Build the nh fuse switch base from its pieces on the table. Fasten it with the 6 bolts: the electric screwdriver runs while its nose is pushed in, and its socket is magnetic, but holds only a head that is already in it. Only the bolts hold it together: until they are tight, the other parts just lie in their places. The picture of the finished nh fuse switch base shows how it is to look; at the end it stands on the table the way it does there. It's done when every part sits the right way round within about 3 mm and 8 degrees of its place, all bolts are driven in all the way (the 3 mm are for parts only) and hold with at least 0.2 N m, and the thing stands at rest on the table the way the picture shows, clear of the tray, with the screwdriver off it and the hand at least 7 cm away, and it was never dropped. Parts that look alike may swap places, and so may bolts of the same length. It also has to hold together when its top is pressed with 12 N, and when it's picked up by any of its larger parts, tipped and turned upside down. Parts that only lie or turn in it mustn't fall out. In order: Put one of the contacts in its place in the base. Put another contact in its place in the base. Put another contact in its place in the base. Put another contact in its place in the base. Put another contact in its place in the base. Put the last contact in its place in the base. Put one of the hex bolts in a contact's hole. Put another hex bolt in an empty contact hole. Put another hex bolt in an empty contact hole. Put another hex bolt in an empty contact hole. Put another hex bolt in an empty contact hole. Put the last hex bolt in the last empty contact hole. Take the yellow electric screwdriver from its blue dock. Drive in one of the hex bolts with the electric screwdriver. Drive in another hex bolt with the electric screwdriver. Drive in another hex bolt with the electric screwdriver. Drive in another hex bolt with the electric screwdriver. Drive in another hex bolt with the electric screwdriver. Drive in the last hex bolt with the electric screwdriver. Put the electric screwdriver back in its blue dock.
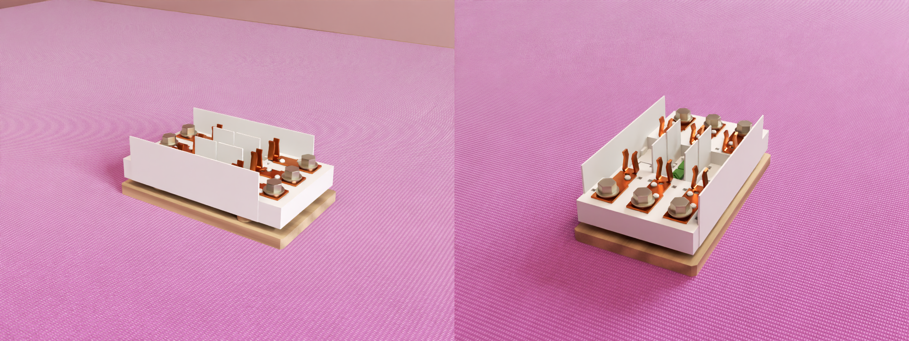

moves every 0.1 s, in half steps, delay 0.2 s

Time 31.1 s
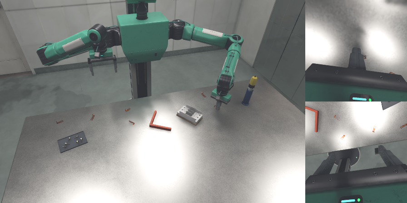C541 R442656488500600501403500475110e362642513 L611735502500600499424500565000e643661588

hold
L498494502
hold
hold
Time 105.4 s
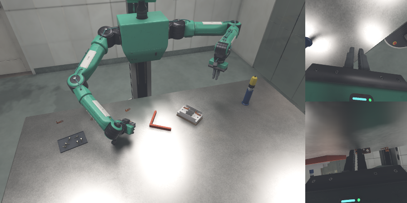C541 R476735470538555574411500546004e397680498 L609702541499600500423499564011e649650625

hold
hold
R500498502500500500507
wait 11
R498496502
R498492502
R504478502496500502500
R514462503488500505500
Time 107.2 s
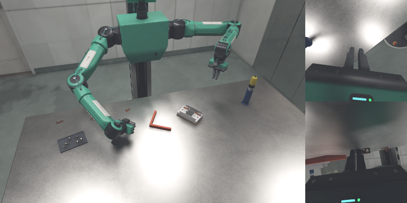C541 R476734470538556574411500546004e396680498 L609702541499600500423499564011e649650625

R530446506477500511500
R550438509465500518500
R561434512454500523500
R569432515450500525500e526422476
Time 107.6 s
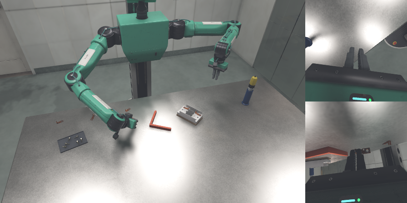C541 R481727471535566567411500546004e395675497 L609702541499600500423499564011e649650625

R569432517450500525500
R569434515450500525500
R569444515448500527500
R571462513448500527500
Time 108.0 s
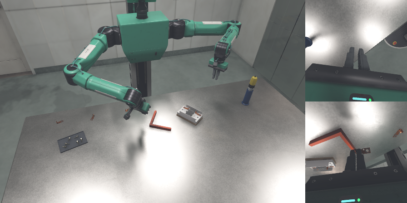C541 R497711474518592534411500546004e402656492 L609702541499600500423499564011e649650625

R573488513446500527500
R573518513446500529500
R569542513448500527500
R567556512448500525500
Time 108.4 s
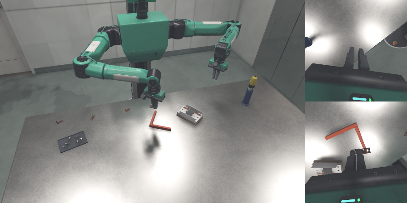C541 R511707476501600501411500546004e415646489 L609702541499600500423499564011e649650625

R567560512448500525500
R567564514450500527500
R563564514452500525500
R557562514457498521500
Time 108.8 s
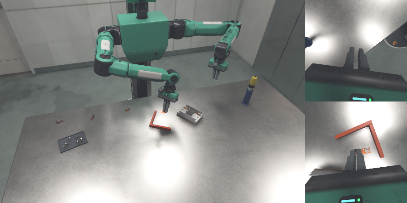C541 R526719478482592465412500547004e442643489 L609702541499600500423499564011e649650625

R545554511467498516500
R524540506481500509500
R506524500492500503500
R498512502
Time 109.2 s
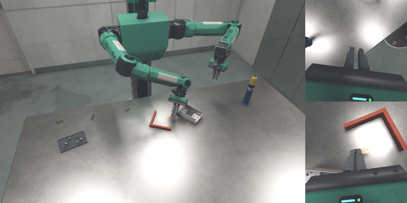C541 R537732480470576442411500546004e469649497 L609702541499600500423499564011e649650625

R498502502
hold
hold
hold
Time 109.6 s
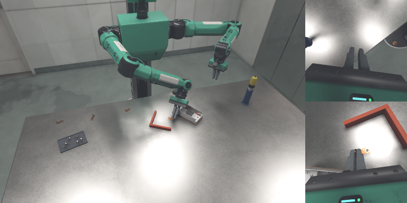C541 R538734480469574440411500546004e472651498 L609702541499600500423499564011e649650625

R498500502500500500509
R496504502
R496506502502500500500
R496506502
R498504502
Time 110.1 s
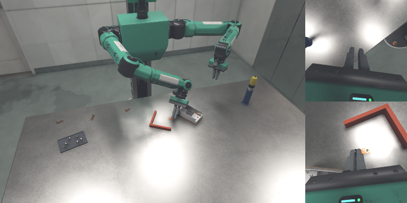C541 R538734480469574440411500546004e472652498 L609702541499600500423499564011e649650625

R498504502
hold
hold
hold
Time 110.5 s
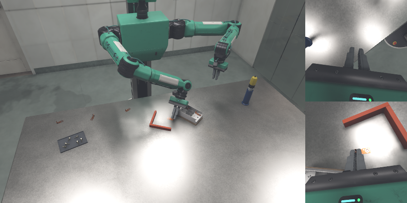C541 R537735480469575441411500546004e472652498 L609702541499600500423499564011e649650625

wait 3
R498502502500500500514
R498502502500500500511
hold
R498494500504500500500
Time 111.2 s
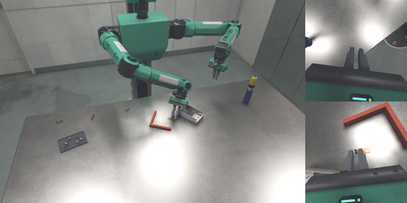C541 R537736481469575441411500546018e472652498 L609702541499600500423499564011e649650625

R498484500508500497500
R496476498521500487500
R494478496537500478500
R492484493550500475500
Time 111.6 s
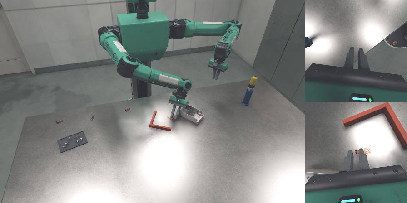C541 R537733480472580447411499546015e468651496 L609702541499600500423499564011e649650625

R494488494554500471500
R496490494550500473500
R496492496548502475500
R496494498537500480500
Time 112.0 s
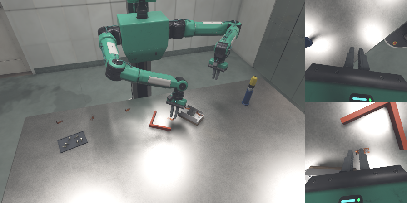C541 R537731479487596475411500546015e456652492 L609702541499600500423499564011e649650625

R498494498525500486500
R498496500512500493500
R498498500506500496500
hold
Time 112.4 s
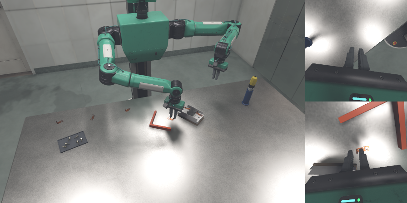C541 R536730478499600499411500546015e446657490 L609702541499600500423499564011e649650625

hold
R498498502
hold
hold
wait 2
